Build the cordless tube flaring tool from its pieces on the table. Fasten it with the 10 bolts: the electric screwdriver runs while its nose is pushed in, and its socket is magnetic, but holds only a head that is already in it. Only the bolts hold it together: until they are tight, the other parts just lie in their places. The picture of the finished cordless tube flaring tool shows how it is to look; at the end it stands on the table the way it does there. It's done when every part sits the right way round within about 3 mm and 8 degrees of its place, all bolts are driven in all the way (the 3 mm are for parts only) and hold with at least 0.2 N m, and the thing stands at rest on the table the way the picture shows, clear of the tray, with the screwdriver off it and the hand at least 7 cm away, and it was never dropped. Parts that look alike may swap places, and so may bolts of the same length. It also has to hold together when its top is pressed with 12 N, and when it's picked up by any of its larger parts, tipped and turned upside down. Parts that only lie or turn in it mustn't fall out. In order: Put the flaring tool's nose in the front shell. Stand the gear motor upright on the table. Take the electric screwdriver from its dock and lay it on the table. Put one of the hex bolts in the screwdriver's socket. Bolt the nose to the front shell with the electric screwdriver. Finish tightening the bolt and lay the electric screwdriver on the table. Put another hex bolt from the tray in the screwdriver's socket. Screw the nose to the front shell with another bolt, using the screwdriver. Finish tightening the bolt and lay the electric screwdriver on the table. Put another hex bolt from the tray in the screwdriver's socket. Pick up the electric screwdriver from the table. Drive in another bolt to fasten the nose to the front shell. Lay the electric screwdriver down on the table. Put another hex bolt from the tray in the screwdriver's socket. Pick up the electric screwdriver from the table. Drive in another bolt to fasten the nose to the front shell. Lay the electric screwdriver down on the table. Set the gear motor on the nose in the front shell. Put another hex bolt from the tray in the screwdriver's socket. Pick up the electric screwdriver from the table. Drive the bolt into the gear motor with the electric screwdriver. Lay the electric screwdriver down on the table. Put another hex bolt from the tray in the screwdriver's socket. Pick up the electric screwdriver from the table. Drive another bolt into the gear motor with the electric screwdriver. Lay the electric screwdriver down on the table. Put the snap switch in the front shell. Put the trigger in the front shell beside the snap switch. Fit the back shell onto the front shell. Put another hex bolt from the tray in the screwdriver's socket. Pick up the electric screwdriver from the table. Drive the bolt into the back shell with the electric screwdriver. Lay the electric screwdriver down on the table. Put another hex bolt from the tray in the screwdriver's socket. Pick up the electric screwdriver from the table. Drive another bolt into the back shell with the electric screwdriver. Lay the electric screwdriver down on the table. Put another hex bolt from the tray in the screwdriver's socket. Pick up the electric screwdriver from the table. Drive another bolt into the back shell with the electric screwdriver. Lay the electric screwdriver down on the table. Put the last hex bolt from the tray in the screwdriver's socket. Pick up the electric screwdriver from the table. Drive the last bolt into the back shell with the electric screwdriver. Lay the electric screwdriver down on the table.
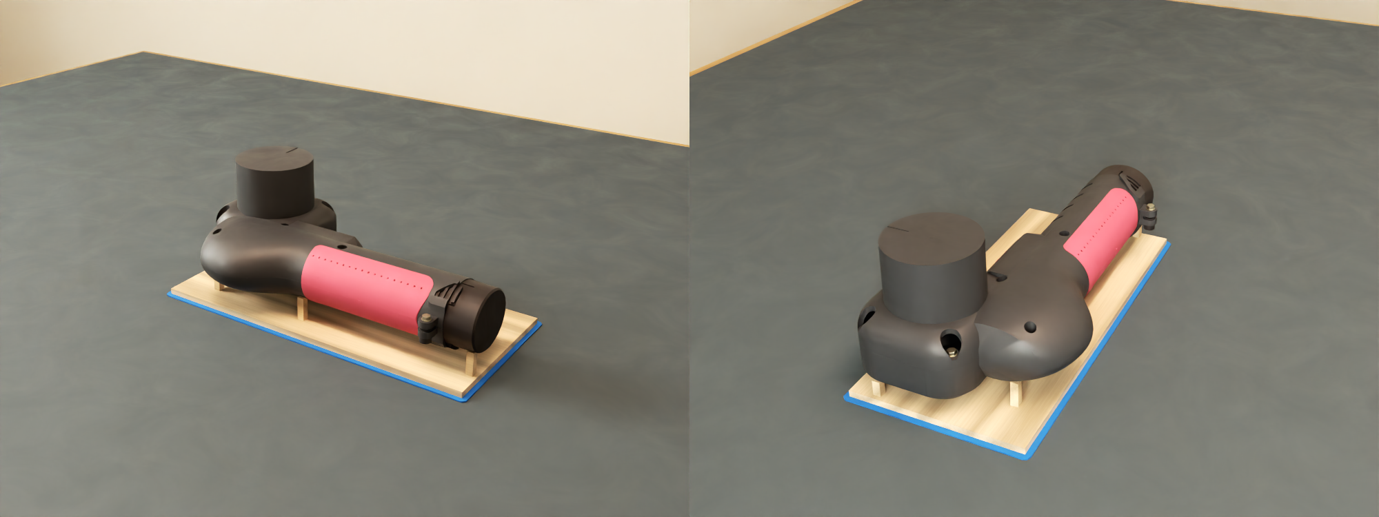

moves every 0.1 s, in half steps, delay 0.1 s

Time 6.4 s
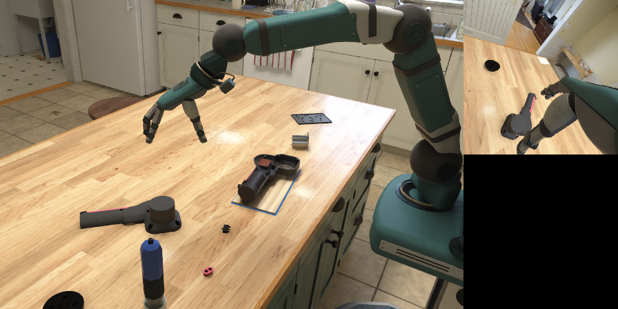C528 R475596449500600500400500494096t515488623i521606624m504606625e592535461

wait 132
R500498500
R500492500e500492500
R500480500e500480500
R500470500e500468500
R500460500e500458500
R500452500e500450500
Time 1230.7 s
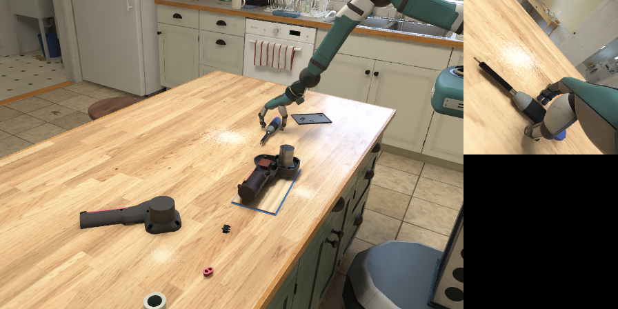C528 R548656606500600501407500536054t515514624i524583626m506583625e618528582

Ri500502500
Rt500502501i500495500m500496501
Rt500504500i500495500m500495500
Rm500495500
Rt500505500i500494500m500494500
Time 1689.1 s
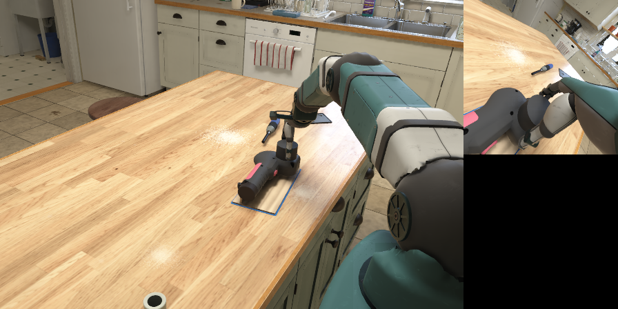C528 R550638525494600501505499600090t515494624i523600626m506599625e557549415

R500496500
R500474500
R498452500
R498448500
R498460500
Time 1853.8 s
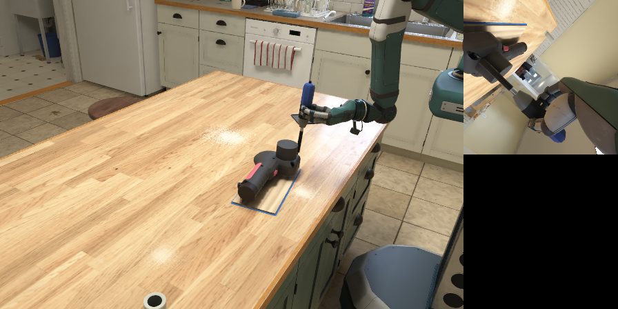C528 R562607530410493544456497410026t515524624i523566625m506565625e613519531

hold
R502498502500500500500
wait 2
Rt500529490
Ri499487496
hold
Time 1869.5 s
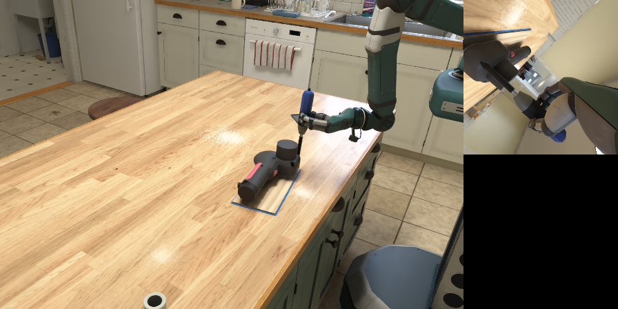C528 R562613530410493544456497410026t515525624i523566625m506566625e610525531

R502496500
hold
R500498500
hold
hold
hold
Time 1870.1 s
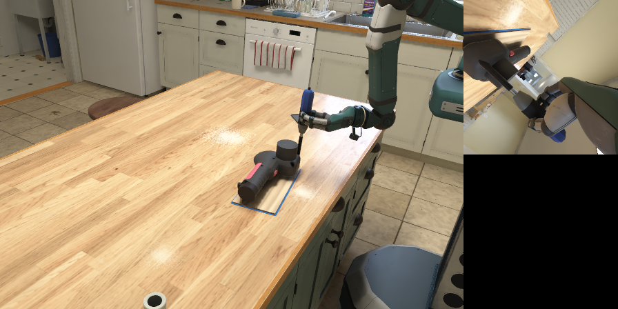C528 R562612530410493544456498410026t515525624i523566625m506565625e611524531

hold
hold
hold
hold
hold
Rt504533488
hold
hold
hold
hold
hold
hold
hold
hold
hold
hold
hold
Rt503533488
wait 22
R500492500
R500472502
R493450507498502500500t502532488
R476440522495506491500
R455446536490510481500
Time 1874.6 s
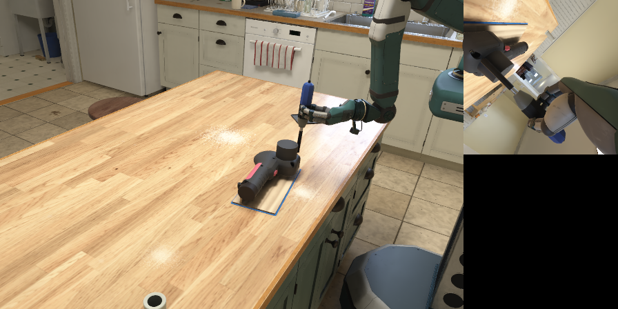C528 R560605532411496546454498411026t516525624i523566625m506565625e615515533

R436470546481514468500
R427494552474516457500
R429510556470520455500
R436516563470522457500
R442522569468526459500
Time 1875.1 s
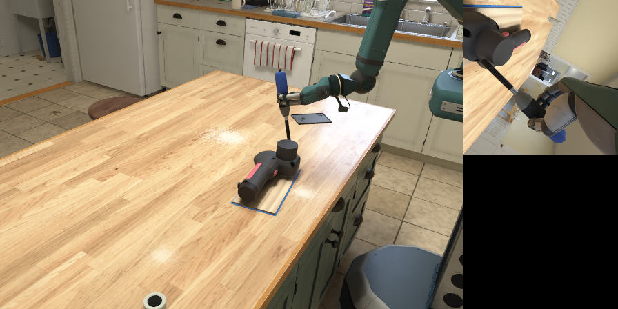C528 R543605546424535555440497420026t516525624i523566625m506565625e625499543

R445526573467528461500
R451532578467530463500t501532488
R458536585467534467500
R470536588464536473500
R480538589466538475500
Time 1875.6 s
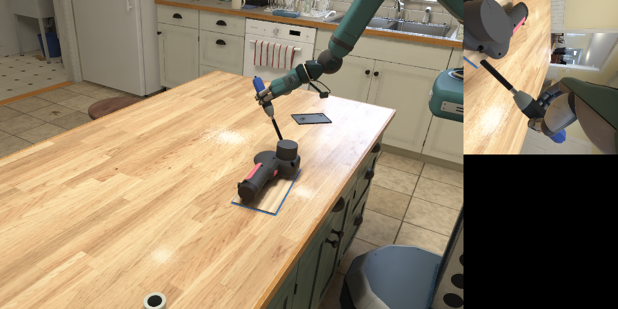C528 R532615567457571555419497441026t515525624i523566625m506565625e623501552

R490542589466540479500
R496546588465542483500
R507544583467542485500
R515542578467544489500
R519542574466546493500
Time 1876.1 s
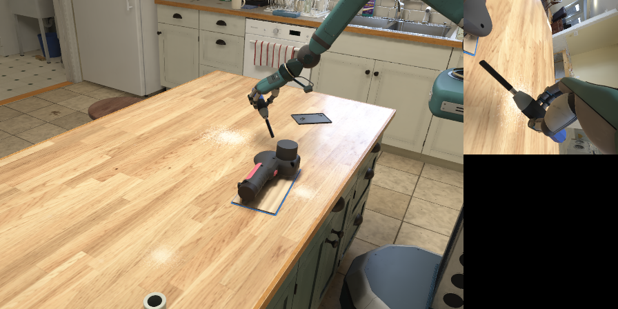C528 R533627586486589543404498472026t515525624i523566625m506565625e620508561

R524546572468546495500
R528544565470546497500
R533542557470546499500
R540540546470548503500
R543546536471546505500
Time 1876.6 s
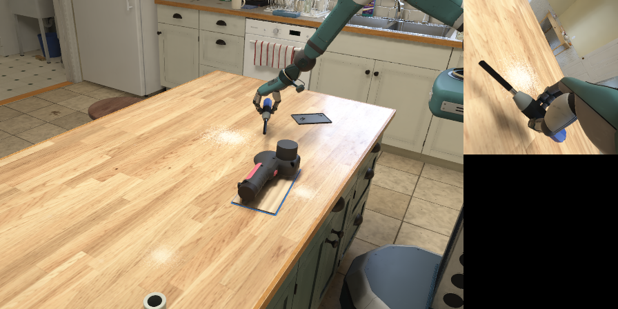C528 R540639601501598517401499514026t515525624i523566625m506565625e618516572

R536560529478538504500
R522572524484528503500
R507560517492516503500
R499536510
R497516506
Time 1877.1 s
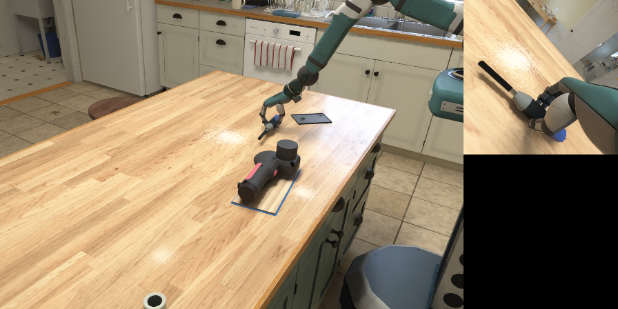C528 R546655606500600501408500540026t515525624i523566625m506565625e616526579

R498506504500500500500
hold
R500498500
Rm500484493
hold
Rm499484493
R500500500t501525492i499488496m499488495
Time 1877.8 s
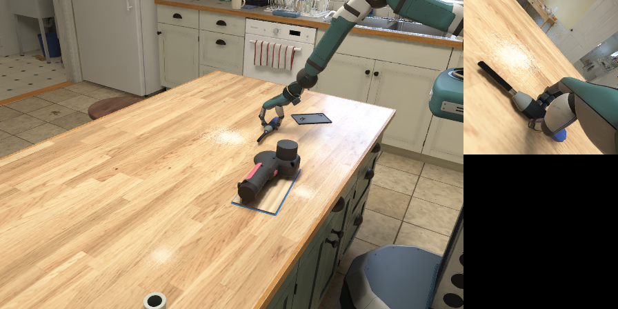C528 R546656607500600501408500540026t515525624i523566625m506566625e615528579

Rt500509498i500496499m500496499
Rt500499500i500501500m500501500
Rt500497500i499503500m500503500
Rt500495500i499505500m500505500
Rt500485500i500517500m500517500
Ri501515500
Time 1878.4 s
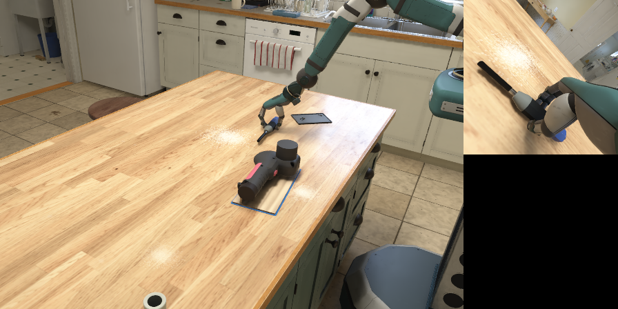C528 R546656607500600501408500540040t515518624i523573626m507573625e615528579

Rt500492500m500510500
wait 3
Rt501501500
R500496500
R500472500
R500448498
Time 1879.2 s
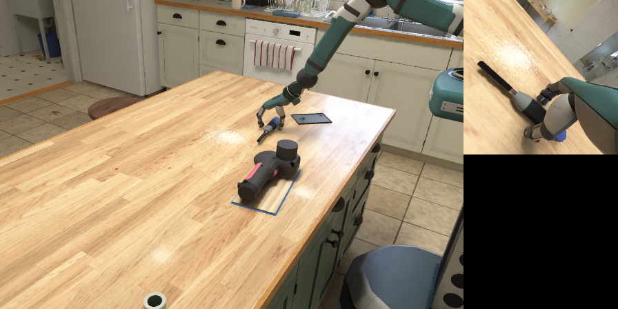C528 R546656607501600501408500540058t515510624i524584626m507583625e616527579

R500446498
R500460498
R498480500
hold
hold
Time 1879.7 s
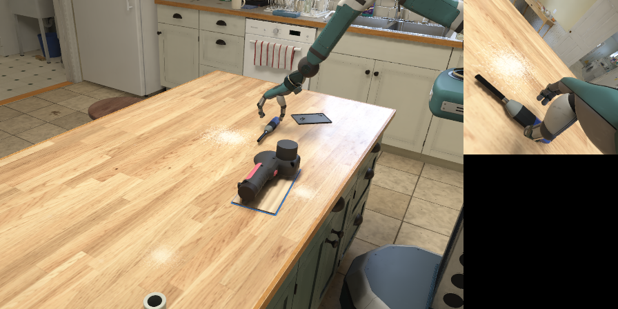C528 R546646607500600501408500540058t515510624i524584626m507583625e618520578

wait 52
Rt500499500i500501500m499498499
Rt500493501i498508501m498484493
Rt500485500i495516500m498470478
Rt500481499i494518499m500467461
Rt500484498i494513497m501477461
Ri496507498
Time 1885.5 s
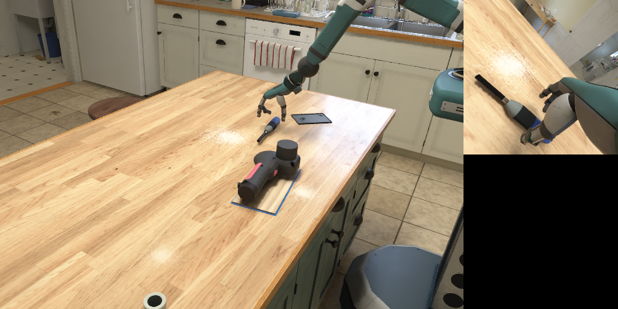C528 R546646607500600501408500540064t515497625i520599626m505553603e618520578

Rm501497491
Rm501499494
hold
hold
R502498500
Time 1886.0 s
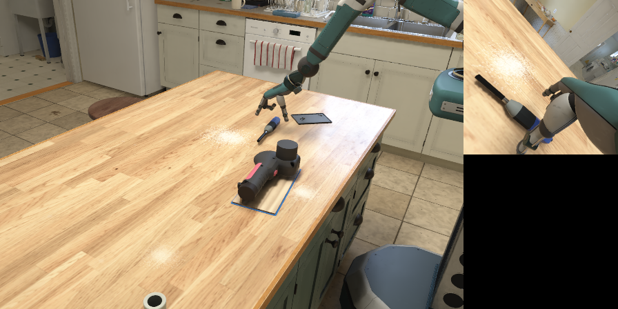C528 R546646607500600501408500540072t515487623i516606624m507543576e618520578

R513488509500502500500
R528476523500506500500t500504501i499496501
R549474538498514502500t500512502i499488502
R566482552498520504500t500512501
R573490563498522504500t500512499i500486496
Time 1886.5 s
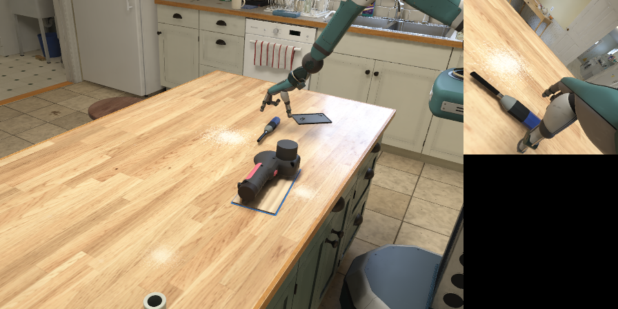C528 R551642611500600501410500544065t515492624i515601625m507543575e621516579

R574496567498524504500t500510494i500489492
R577496565496526504500t500512487i501487484
R581496563496526504500t500512484i501490486
R581496563498526504500t500511487i501490490
R581498563498526504500t501512493i501490497
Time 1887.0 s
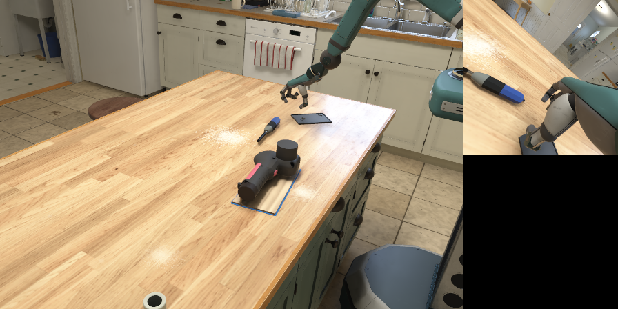C528 R572640628495600498424498565031t516514611i516577609m507543575e632510590

R580496565498528504500t501510497i501489499
R582494568498528504500t501511499i501490500
R573498559498524504500t501507500i501495500
R558506545500518502500t501505500i500497500
R539514532500512500500t501500500
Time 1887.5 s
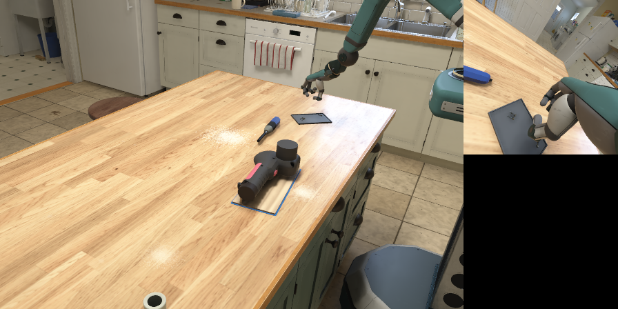C528 R590640642491600497439497579010t517528606i518564608m507543575e640508596

R526520520500508500500t500500498i501493497m500500498
R513514511t500507496i502487494m500500497
R505506507t501512494i503486492m500500497
Rt500498502i499505503m499500502
Rt500496503m499500502
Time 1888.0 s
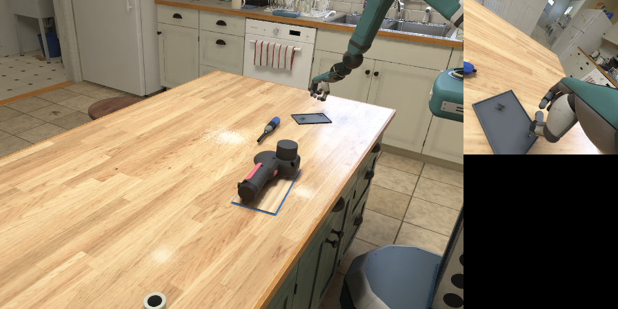C528 R596643647490600498444496583000t518537602i520551601m507543572e642510600

hold
Rm500500501
hold
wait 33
R504506500t500501500i500498499m500500499
R512518501502498496500t500503499i500496498m500500497
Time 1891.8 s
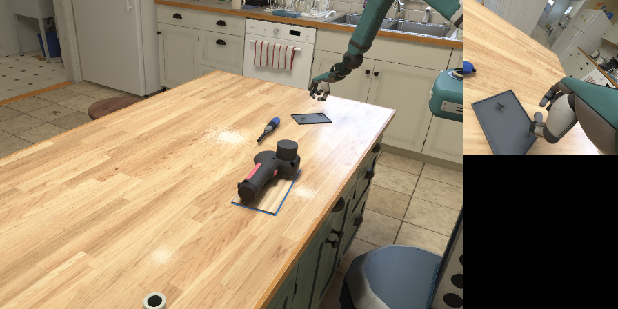C528 R596643647490600498444496583006t518531606i518562608m506543574e642511600

R522534504505496494500t500505499i501495498
R532546507505494492500t500504499m500500497
R536556507507494493500t500499501i500502501m500500502
R536562507507494493500
R526556504505496494500
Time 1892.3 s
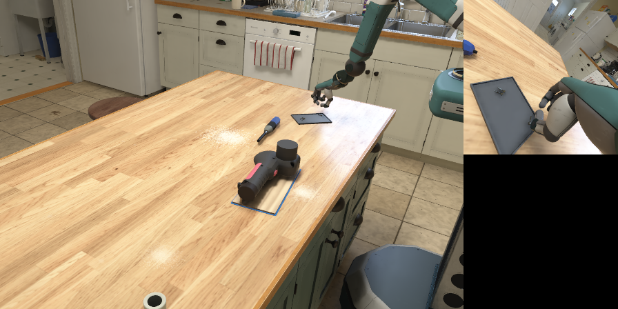C528 R602652648495600501441496581000t518535605i519558606m506543571e641517605

R514542503
R506526503
R502514500
R500508500
hold
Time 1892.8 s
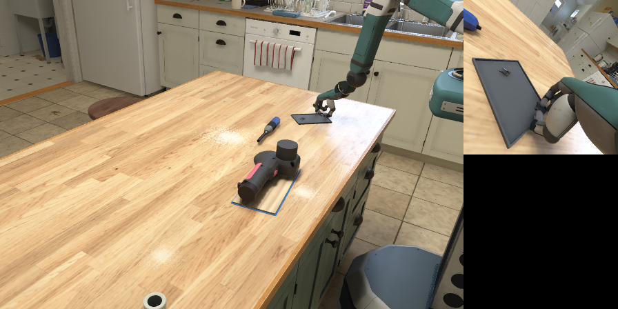C528 R605661648498600503440496580003t518534605i518561607m506543574e640525609

Rt499504501i500496500
hold
Ri500496500
Ri500496500
Ri500496500
